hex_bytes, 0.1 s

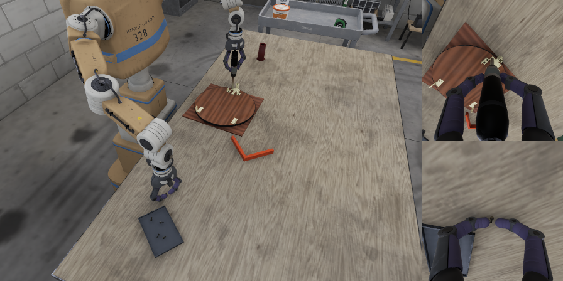R -148 826 533, 0 100 0, 75 0 66, 8, tips 0 -13 130, 0 12 130. L 116 677 1157, 3 100 -3, 92 -1 40, 24, tips 0 20 146, 0 -21 146. Base. Camera 824, 1 71 70, 100 -1 0

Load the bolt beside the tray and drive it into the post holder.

800800800800800800EA580080080080081080D8007F87ED800800800EDC800800800800800800800800800
